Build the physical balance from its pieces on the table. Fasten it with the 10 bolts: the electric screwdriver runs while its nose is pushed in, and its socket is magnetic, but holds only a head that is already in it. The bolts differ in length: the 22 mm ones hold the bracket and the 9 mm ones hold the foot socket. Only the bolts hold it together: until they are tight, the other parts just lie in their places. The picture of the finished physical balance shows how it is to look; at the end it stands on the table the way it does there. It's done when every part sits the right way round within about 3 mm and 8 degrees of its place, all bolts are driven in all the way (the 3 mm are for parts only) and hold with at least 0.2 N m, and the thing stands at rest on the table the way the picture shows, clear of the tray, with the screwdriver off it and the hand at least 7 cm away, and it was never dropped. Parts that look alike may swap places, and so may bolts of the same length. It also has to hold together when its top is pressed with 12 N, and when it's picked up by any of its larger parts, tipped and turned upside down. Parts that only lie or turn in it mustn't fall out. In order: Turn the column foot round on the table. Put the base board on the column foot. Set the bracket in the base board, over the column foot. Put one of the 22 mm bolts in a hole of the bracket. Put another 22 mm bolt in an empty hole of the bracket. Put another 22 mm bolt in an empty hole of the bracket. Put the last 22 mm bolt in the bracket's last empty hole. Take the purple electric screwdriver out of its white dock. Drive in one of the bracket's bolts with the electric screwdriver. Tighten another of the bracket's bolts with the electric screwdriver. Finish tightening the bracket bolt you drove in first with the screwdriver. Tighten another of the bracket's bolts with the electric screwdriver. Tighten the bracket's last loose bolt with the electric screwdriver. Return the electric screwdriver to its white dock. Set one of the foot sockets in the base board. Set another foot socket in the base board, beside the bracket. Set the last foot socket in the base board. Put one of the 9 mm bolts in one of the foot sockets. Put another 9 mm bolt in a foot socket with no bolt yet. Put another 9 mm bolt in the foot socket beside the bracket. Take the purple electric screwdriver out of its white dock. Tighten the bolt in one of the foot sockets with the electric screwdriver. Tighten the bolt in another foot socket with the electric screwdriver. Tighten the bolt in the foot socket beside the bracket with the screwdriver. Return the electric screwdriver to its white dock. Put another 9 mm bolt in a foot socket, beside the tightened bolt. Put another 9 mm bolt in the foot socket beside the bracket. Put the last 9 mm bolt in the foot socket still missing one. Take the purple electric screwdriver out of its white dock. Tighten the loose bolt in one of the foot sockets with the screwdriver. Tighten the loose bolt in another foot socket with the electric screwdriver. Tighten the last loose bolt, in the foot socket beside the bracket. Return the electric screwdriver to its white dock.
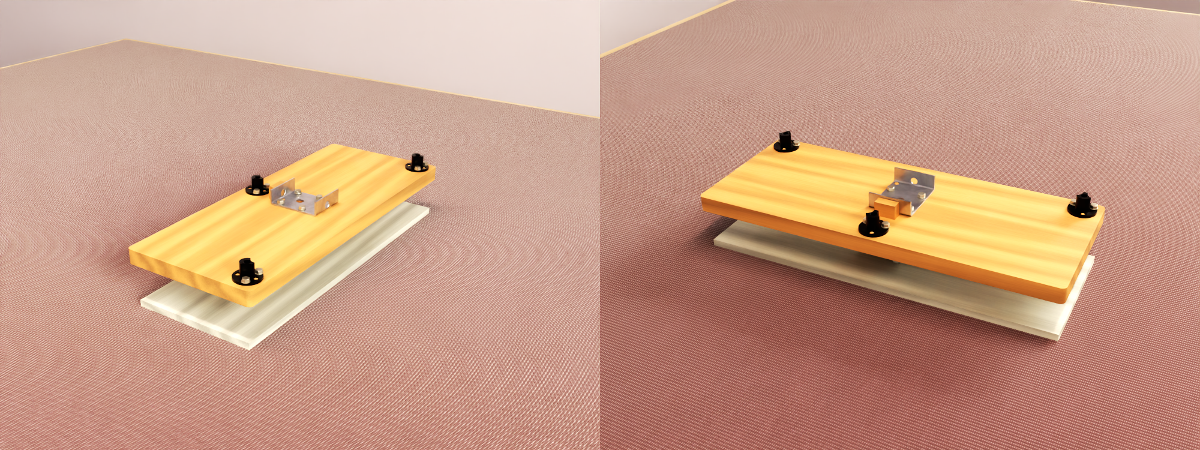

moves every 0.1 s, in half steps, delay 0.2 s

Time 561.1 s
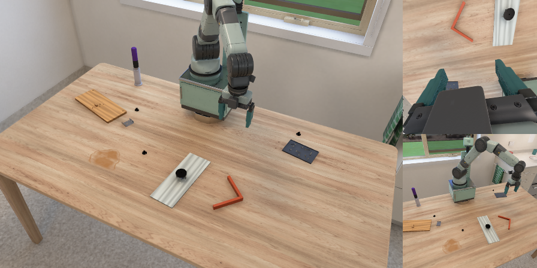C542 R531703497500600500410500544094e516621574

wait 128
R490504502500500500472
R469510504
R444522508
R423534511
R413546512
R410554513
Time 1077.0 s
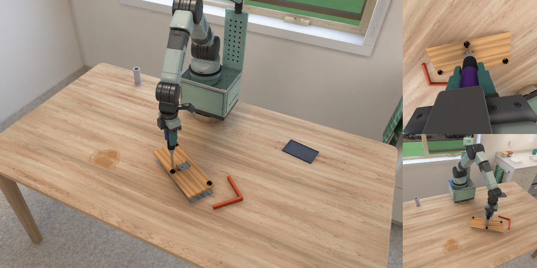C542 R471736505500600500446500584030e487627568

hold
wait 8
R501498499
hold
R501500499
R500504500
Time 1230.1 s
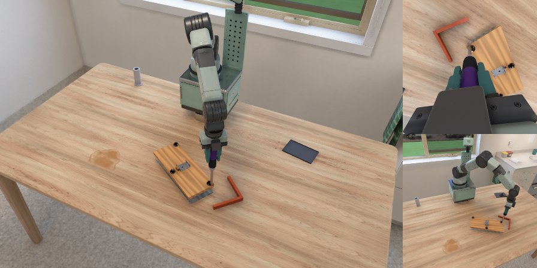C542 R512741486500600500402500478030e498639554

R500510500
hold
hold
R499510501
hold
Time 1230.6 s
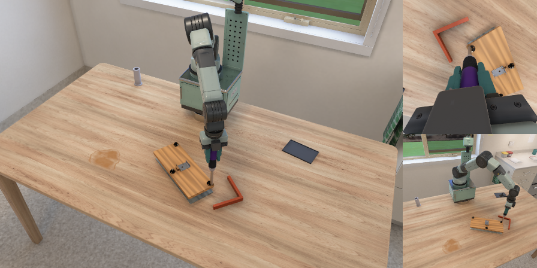C542 R512741486500600500402500478030e498640554

hold
hold
hold
hold
hold
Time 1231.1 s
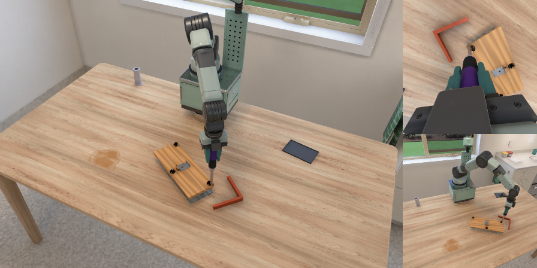C542 R512741486500600500402500478030e498640554

hold
hold
Re527498497
hold
R501510501
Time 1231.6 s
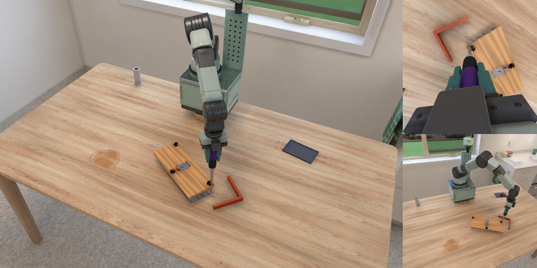C542 R512741486500600500402500478030e498640554

hold
hold
R499508501
R499506501
R501502501500500503500
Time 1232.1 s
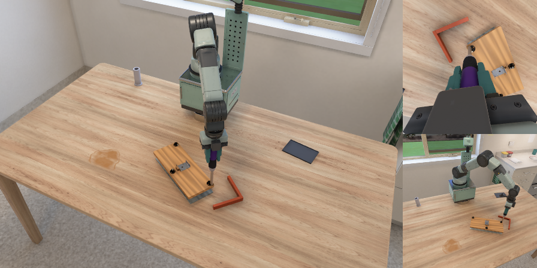C542 R512741486500600499402500479030e501639554

R508502500502500507500
R517502496503500514500
R525506493505500521500
R531508493507500525500
R534510493507500528500
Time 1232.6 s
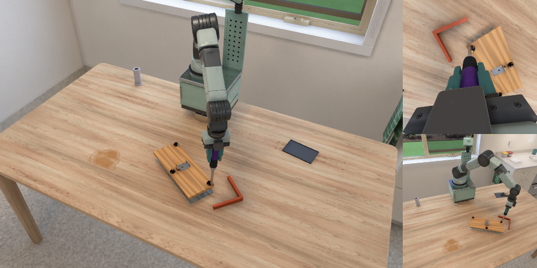C542 R514740485495600500402495479030e505639554

R536512493507500531500
R536514493507500531500
R532516494505500527500
R527516495505500524500
R520512496505498518500
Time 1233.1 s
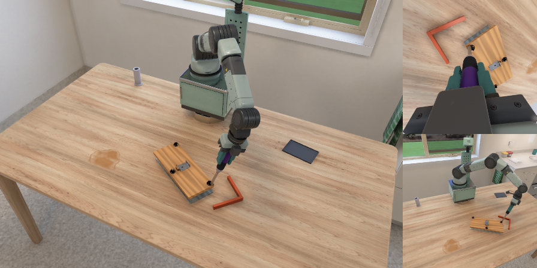C542 R523742483470595507407472478030e522648550

R513506498503498511500
R507500498503500506500
R504492498
R506486500
R506484500
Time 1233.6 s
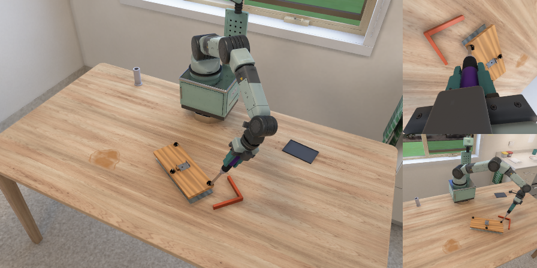C542 R528743482456590509412460476030e531657547

R504486498499500501500
hold
hold
R500498500
hold
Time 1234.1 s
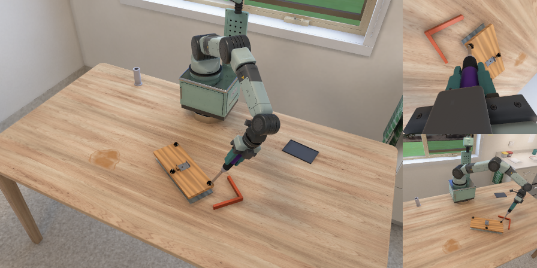C542 R529741482456589510412459476030e531656548

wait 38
R497494500
R493484502500502497500
R480474504498506496500
R461470507498512493500
R443472513498516487500
R429476519496520483500
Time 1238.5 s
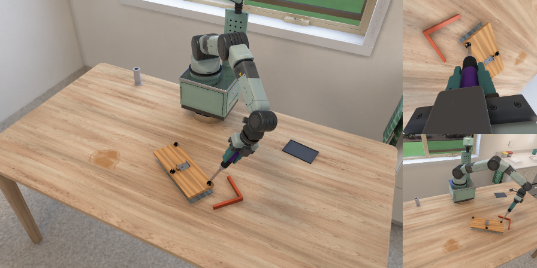C542 R526737483458590510410461479030e530654548

R422478521494524483500
R422484523492524485500
R422486523492524485500
R423490525492524485500
R422490526492524485500
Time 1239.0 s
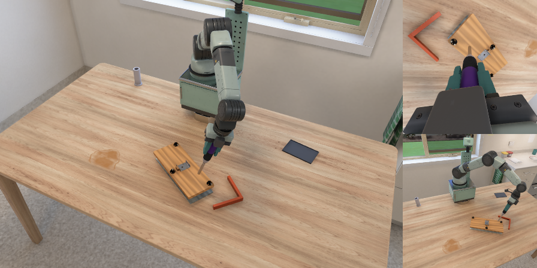C542 R507732488474596512404474499030e515642553

R419494529491524486500
R424496530489524485500
R424498533488526486500
R425500535490526488500
R429504536490524488500
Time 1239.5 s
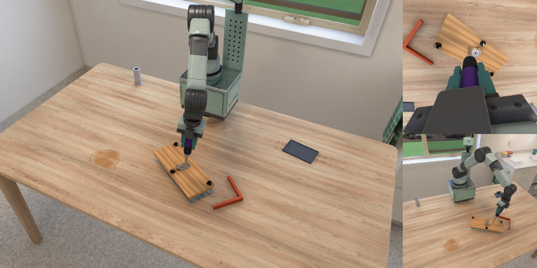C542 R487731495490599508403488522030e500633560

R442508531490520491500
R457512523493516493500
R477516514496508496500
R489516506
R497512503
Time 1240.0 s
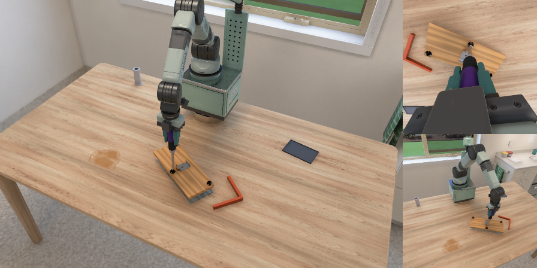C542 R472733502499600500408499540030e489628567

R503506500500500500500
hold
hold
hold
hold
hold
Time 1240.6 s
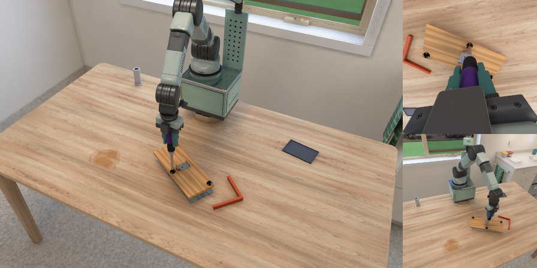C542 R471736503500600499409500541030e488628567

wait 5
R500500500
R500504500
R500506500
R500506500
R500508500
R500510500
hold
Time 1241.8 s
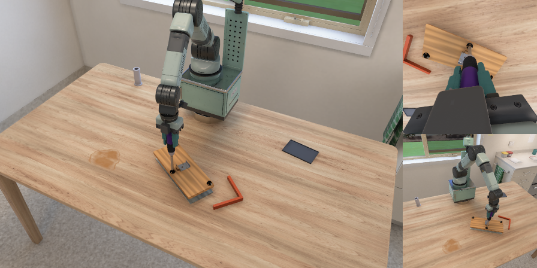C542 R471737503500600500409500541030e487629566

hold
R500500500
R500498500
hold
hold
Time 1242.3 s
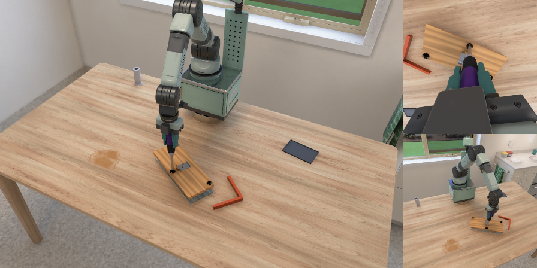C542 R471737503500600500409500541030e487629566

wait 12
R500496500
R500492500
R500486500
R500484500
R500484500
R500486500
R501488499
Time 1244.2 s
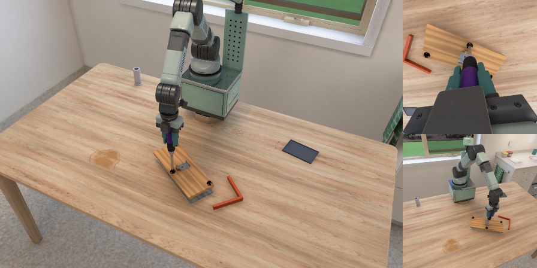C542 R471735503500600499409500541030e488628567

R506492497
R510498495
R511502494
R508508497
R504514498
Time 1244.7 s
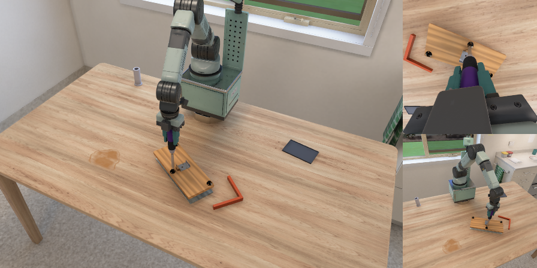C542 R472733502500600499409500541030e488627567

R500516500
R500514500
R500508500
hold
R500500500
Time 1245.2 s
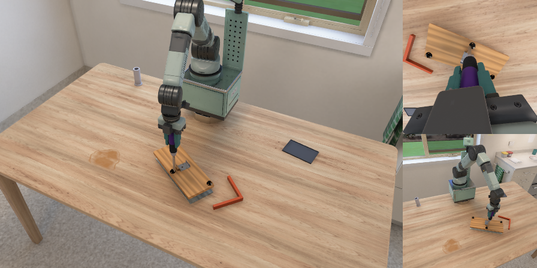C542 R473737502500600499409500541030e489629566

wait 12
R499500501
R499502501
R500504500
R500506500
R500506500
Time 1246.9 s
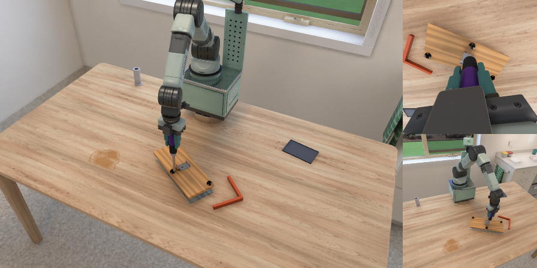C542 R473738502500600499409500541030e488629565

R500504500
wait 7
R500502500
R500508500
R500514500
R500514500
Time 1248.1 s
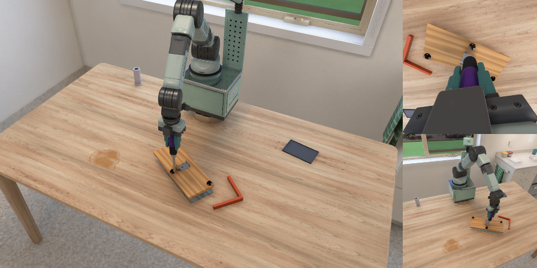C542 R473739502500600499409500541030e488630565

hold
R499510501
hold
hold
R501510501
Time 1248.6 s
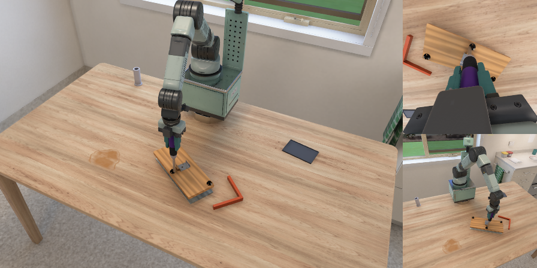C542 R473740502500600500409500541030e488631564

hold
hold
R499508501
hold
hold
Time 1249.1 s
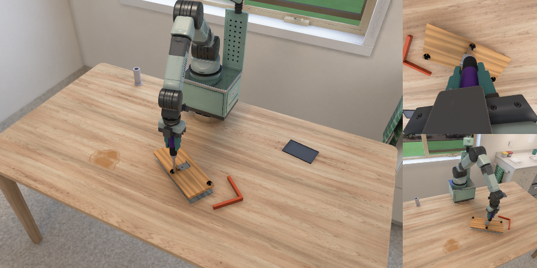C542 R473740502500600500409500541030e488631564

R500508500
R500510500
hold
hold
hold
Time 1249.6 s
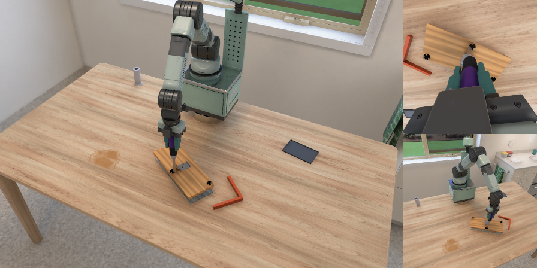C542 R473740502500600500409500541030e488631564

hold
hold
hold
hold
hold
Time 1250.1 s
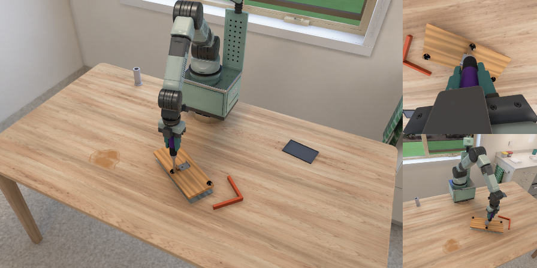C542 R473741502500600500409500541030e488631564

hold
hold
R500510500
hold
hold
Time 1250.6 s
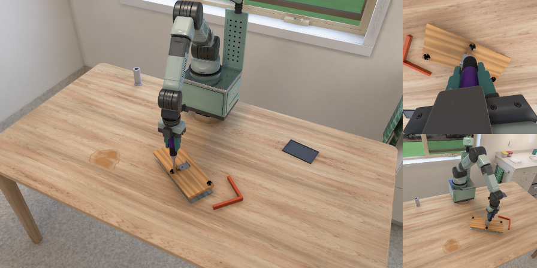C542 R473741502500600500409500541030e488631564

hold
hold
hold
hold
hold
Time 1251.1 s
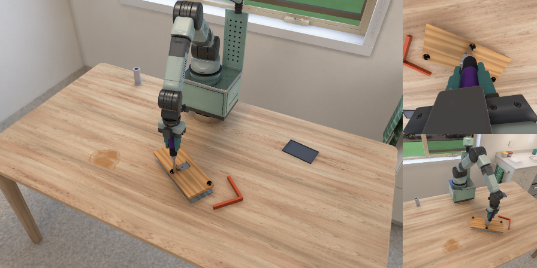C542 R473741502500600500409500541030e488631564

hold
R500510503
hold
hold
R500508500
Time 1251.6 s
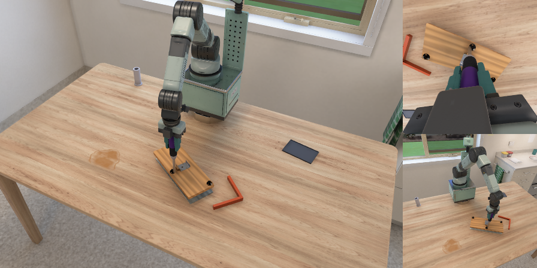C542 R473741502500600500408500540030e488631564

hold
hold
hold
hold
hold
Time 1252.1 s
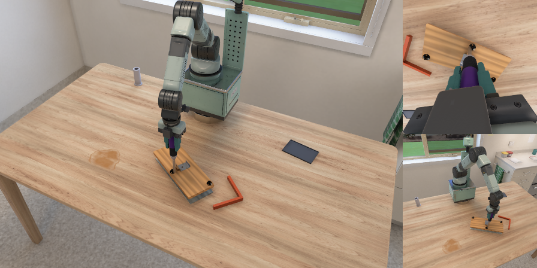C542 R473741502500600500409500541030e488631564

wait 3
R500504500
R504502498500500503500
R510500495503500508500
R518502492506500514500
R525504488509500519500
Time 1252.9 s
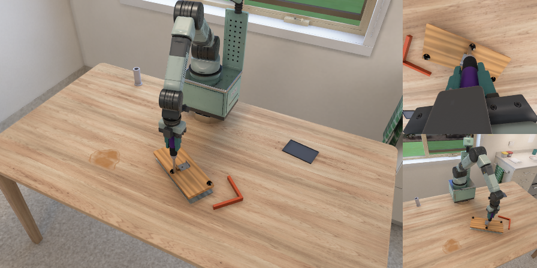C542 R474741502498600500409498541030e488631564

R530508484512500525500
R533512484514500526500
R533514484513500528500
R532516486513500528500
R529516486512500525500
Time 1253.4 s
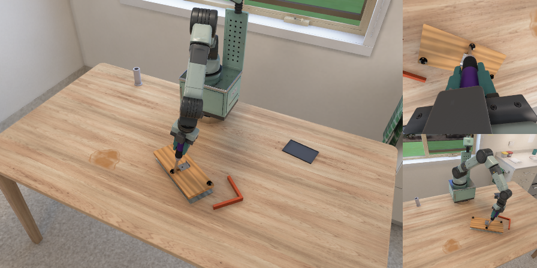C542 R481741498478597511411475539030e502635557

R522514488511500521500
R515510492508500515500
R508504497505500507500
R504496498502500504500
R503490500
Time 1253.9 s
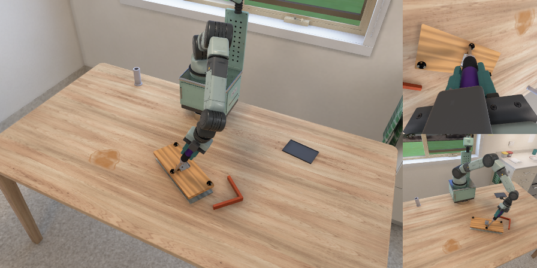C542 R488743495460590519418456536030e516645551

R504484498
R504482496
R504486496
hold
hold
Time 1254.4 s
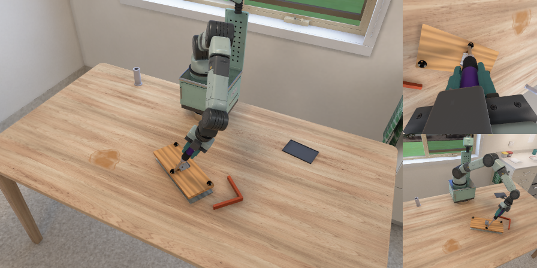C542 R488741494459589520418455536030e517644551

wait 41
R497490503
R492472506500502500500
R477454514
R455444529500504497500
R435444544498506496500
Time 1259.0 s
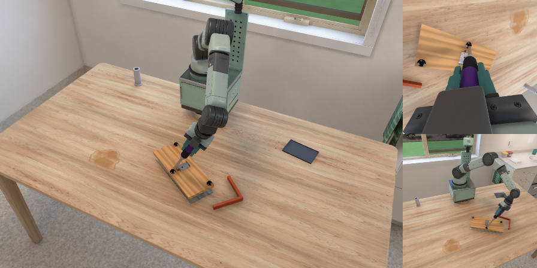C542 R487737495459589520419455536030e516643552

R423448554498508496500
R421458560498508496500
R421464563498508496500
R420468567498510496500
R424472569498510496500
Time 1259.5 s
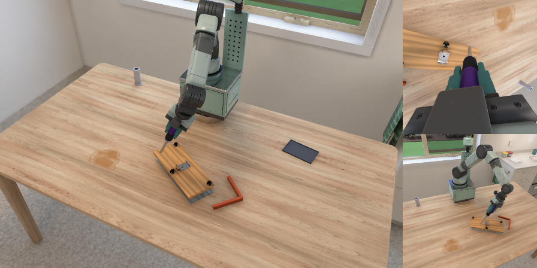C542 R470725508464591520419458541030e508630562

R425476573498508496500
R427476577497508497500
R430478580496510496500
R432480584497510494500
R435482586497510494500
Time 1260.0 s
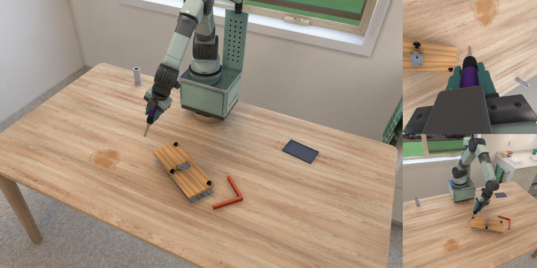C542 R450718527469593521421463549030e498620575

R436484588497510494500
R439486588497510494500
R442486590497512497500
R445486593497512497500
R448488596496510496500
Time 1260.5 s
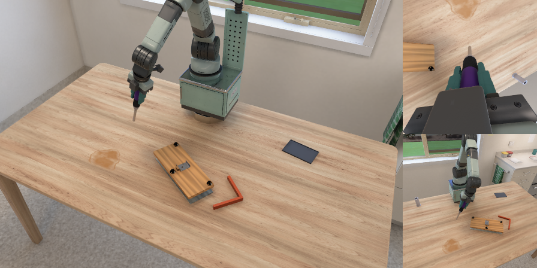C542 R433714549476595520424469557030e491613588

R449490597497510494500
R453492596496512496500
R456494598496512496500
R459494598494512495500
R462494601496512496500
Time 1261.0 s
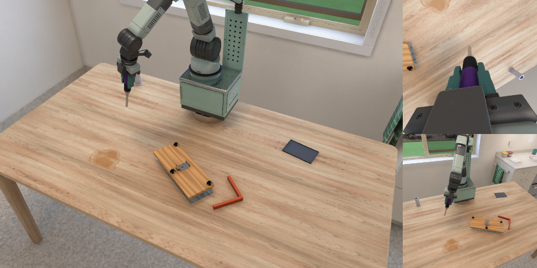C542 R419712575482597518430474566030e487610600

R464494602496512496500
R468494601496510496500
R469496605496512496500
R474498609496512496500
R478498607496512496500
